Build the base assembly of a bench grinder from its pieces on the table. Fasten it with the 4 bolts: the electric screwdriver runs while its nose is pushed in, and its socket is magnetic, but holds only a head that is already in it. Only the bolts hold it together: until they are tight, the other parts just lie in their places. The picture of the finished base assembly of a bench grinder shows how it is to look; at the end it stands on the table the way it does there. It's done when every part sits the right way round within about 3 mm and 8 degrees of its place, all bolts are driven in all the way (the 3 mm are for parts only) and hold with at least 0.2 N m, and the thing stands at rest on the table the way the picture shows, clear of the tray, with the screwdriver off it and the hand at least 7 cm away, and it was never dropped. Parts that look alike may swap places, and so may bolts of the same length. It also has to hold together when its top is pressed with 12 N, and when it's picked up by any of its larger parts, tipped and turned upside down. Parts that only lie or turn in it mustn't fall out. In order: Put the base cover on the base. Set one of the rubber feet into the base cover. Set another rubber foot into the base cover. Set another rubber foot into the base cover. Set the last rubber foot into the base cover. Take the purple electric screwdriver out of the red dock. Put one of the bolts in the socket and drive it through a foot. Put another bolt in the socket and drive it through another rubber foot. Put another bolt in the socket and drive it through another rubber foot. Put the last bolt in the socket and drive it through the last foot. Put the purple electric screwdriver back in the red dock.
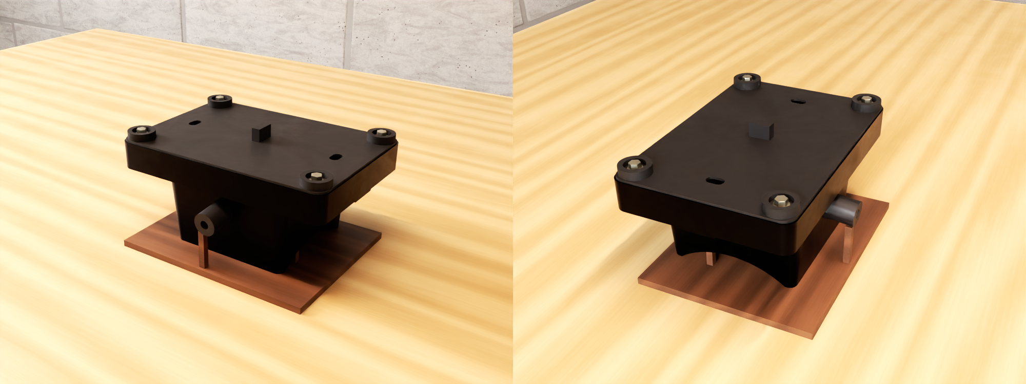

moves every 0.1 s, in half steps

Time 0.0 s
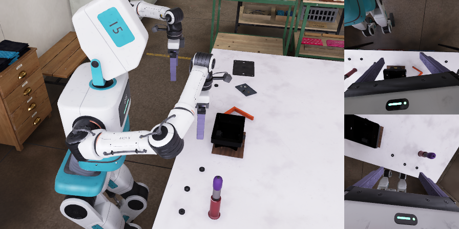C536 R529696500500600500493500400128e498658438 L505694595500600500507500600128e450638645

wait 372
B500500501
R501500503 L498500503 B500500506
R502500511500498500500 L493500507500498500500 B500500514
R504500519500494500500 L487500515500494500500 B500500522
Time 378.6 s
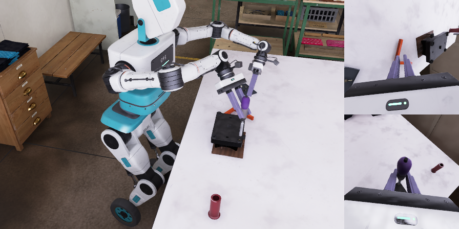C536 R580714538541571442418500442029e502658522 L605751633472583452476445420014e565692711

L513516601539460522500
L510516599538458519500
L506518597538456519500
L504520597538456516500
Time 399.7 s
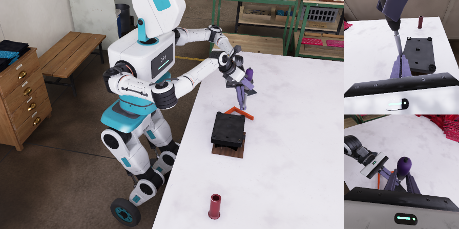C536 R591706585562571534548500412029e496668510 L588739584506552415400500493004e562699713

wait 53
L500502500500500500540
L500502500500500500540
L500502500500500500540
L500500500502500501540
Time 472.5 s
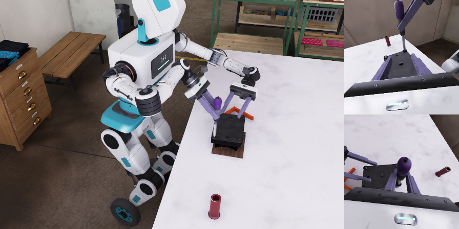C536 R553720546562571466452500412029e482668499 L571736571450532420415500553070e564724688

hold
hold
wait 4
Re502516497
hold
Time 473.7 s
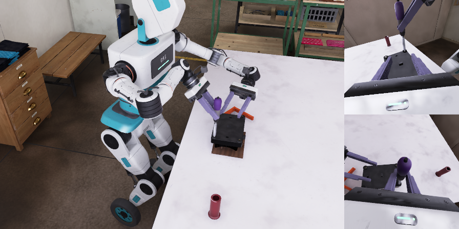C536 R553720546562571466452500412029e482670499 L571736571450532420415500553070e564724688

R500514500
hold
R500510500
R500512500
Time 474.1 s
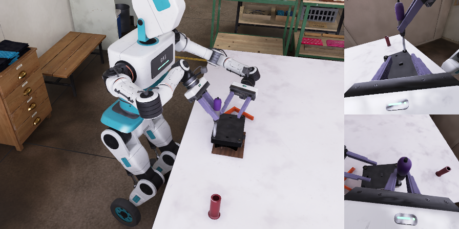C536 R553721546562570466452500412029e483671499 L571736571450532420415500553070e564724688

hold
R500512500
hold
R500512500
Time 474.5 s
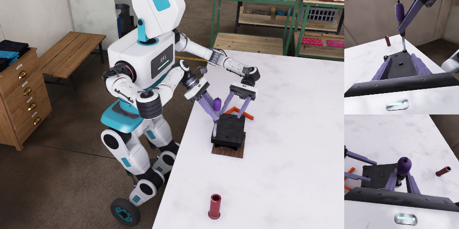C536 R553721546562570466452500412029e483671499 L571736571450532420415500553070e564724688

R500514500
L502500501
hold
hold
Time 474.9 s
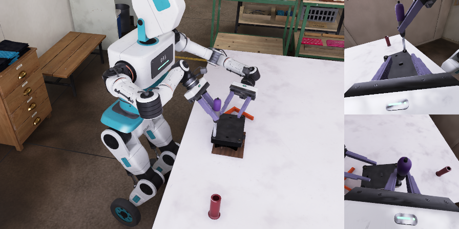C536 R553721546562570466452500412029e483671499 L571736572450532420415500553070e564724688

R501514498
hold
hold
hold
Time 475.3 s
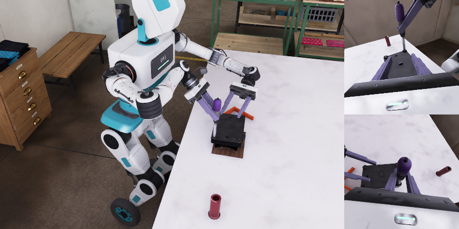C536 R553721546562570466452500412029e483671499 L571736572450532420415500553070e564724688

hold
hold
R500512500
hold
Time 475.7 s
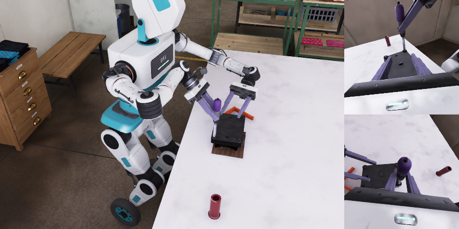C536 R553722546562570466452500412029e483671499 L571736572450532420415500553070e564724688

hold
R500512500
R500514500
hold
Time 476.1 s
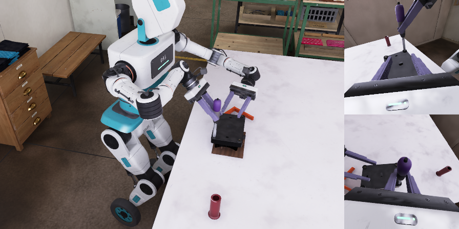C536 R553722546562570466452500412029e483671499 L571736572450532420415500553070e564724688

hold
hold
R500514500
hold
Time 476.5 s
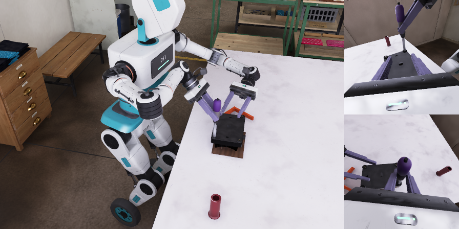C536 R553722546562570466452500412029e483671499 L571736572450532420415500553070e564724688

hold
R501514498
hold
R500514500
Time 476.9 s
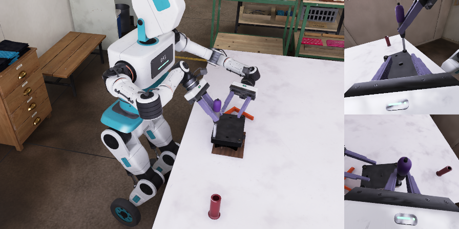C536 R553722546562570466452500412029e483672499 L571736572450532420415500553070e564724688

hold
hold
R501514498
hold
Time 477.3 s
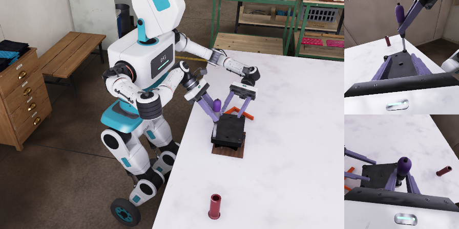C536 R553722546562570466452500412029e483672499 L571736572450532420415500553070e564724688

hold
hold
hold
hold
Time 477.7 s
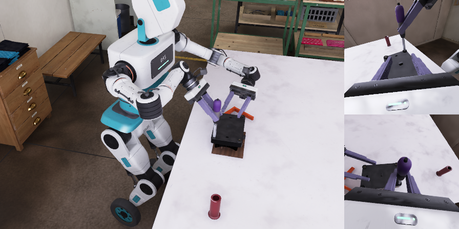C536 R553722546562570466452500412029e483672499 L571736572450532420415500553070e564724688

Re504532498
hold
hold
hold
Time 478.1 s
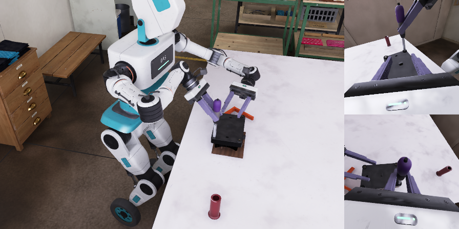C536 R553722546562570466452500412029e483675499 L571736572450532420415500553070e564724688

hold
hold
hold
hold
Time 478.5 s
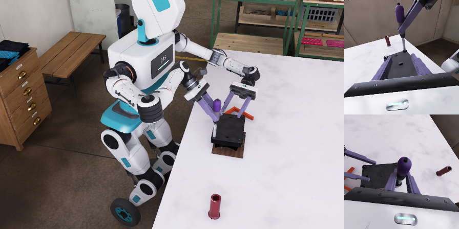C536 R553722546562570466452500412029e483675499 L571736572450532420415500553070e564724688

hold
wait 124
R500512500
R500498500 L505506511503500499500
R500478500 L508510527508500496500
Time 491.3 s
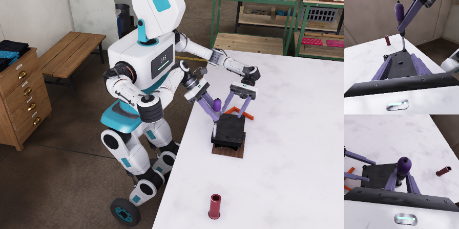C536 R553721546562571466452500412029e483674499 L571737573450534420415500553070e564724689

R500466500 L515514549515500493500
R499454502 L522518571520500492490
R497470501 L527522584525500488500
R500488500 L530526591526500486480
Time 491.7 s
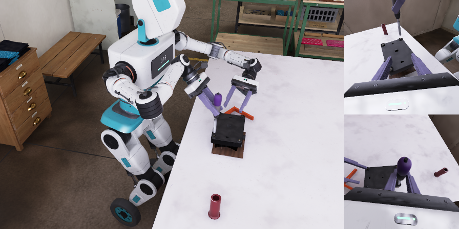C536 R553715546562571466452500412029e482671499 L576741589454550427415498553068e564718698

L532524595528500488500
L531524596529500486484
L530522598529500486500
L530522598528500488492
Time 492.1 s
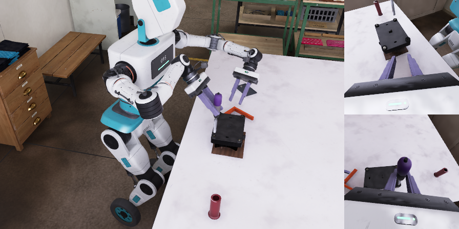C536 R553714545562571466452500412029e482671499 L583746610460569439414496551034e563710708

L530522598528500488500
L529522600531502487491
L530520601531502487500e489466526
L531520599529500486492
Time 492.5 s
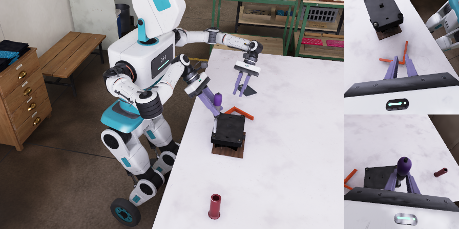C536 R553714545562571466452500412029e482670499 L590750632467584456414493550017e560703715

R499500502 L531520599529500486500
L530520601528500488493
L533518600528500488500
L533518600529500486500
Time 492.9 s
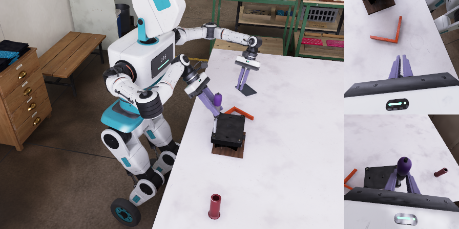C536 R553715546562571466452500412029e482670499 L597755655476594475413491548009e557698721

L532520598529500486500
L531520599529500486500
L531522599531500487500
L530526598528500488500
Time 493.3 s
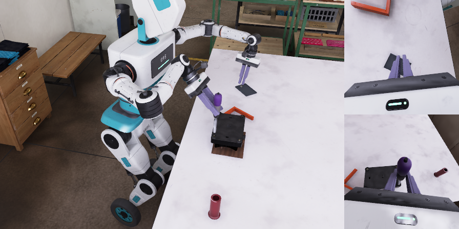C536 R553714546562571466452500412029e482670499 L604759676486599496412490546009e554695724

L527532591525500488500
L525536580524500490500
L520540560518500491500
L511540537512500494500
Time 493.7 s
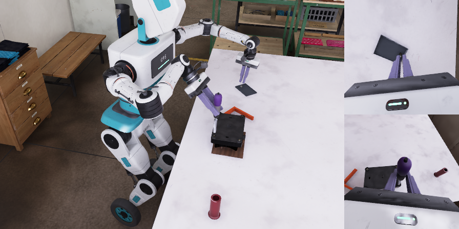C536 R553715546562571466452500412029e482670499 L608767692493599511411489544009e551695727

L505528518
L504516505
hold
L498502499
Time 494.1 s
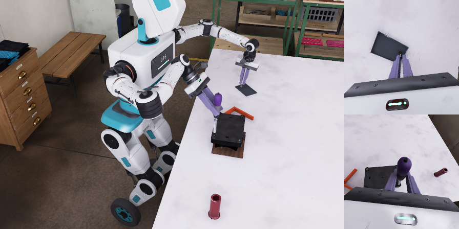C536 R553715546562571466452500412029e482670499 L609771693494599512411489544009e551695727

hold
hold
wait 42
L500506500
L502514501
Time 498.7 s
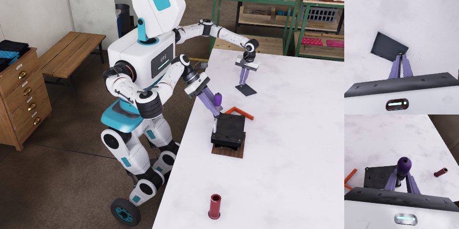C536 R553715546562571466452500412029e482670499 L609771693494599512411489544009e551695727

L502516501
L500514500500500500491
L500510500
hold
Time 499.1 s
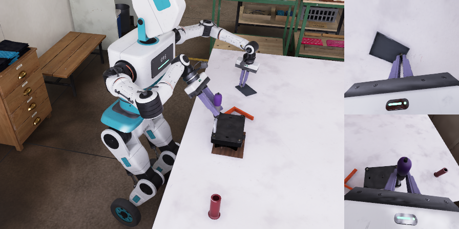C536 R553715546562571466452500412029e482670499 L609774693493599512411489544003e551696726

hold
hold
hold
hold
hold
hold
hold
hold
L500500500
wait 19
R501494503 L500494500
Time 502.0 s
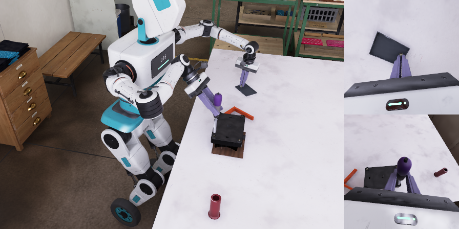C536 R553715546562571466452500412029e482670499 L609774693494599512411489544004e551696726

R502486508 L500478500
R505474518 L497462498
R507460532500502500500 L492448487496500502500
R511448544500504500500e532444541 L484444467488500506500
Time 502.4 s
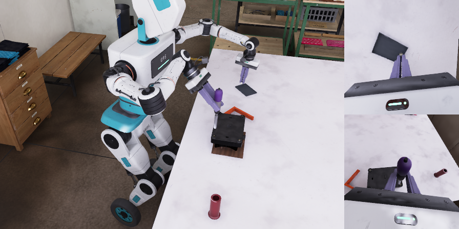C536 R554709550562571466452500412029e486667502 L608766692493599511411489544004e551694727

R514444558498504499500e526412557 L473450440478500511500
R517446567499504497500e530416566 L462462418471500514500
R518454576501504498500e530426576 L456470405466500518500
R521470580501504498500e534442581 L455478399463500518500
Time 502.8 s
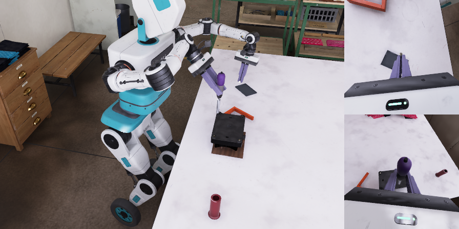C536 R558698564561571464449500414029e493649517 L601757676484598491412490546004e552694727

R523488584501504498500 L454484398461500517500
R521504582500504500500e543480583 L454484398460500519500
R520518574e529476581 L455484399460500519500
R517526560499502497500 L455484399460500519500
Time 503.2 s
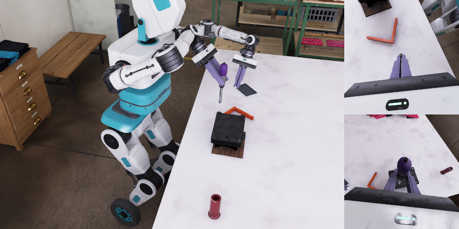C536 R562699581559571461446500416029e501643536 L591754653471589464413492549004e553696725

R511526544501502498500 L454484398460500519500
R507522529 L454482398460500519500
R503512514 L454480401461500517500
R499504504 L456480402463500518500
